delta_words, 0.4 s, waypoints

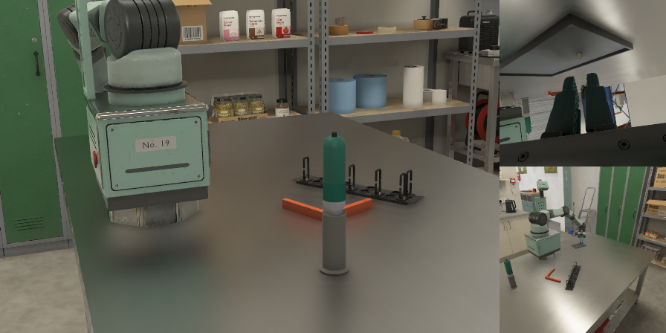R -266 404 1769, 70 56 -43, 52 0 85, 12. Camera 449, -1 26 97, 100 3 0

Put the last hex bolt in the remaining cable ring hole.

R down 22 away 2 cw 1
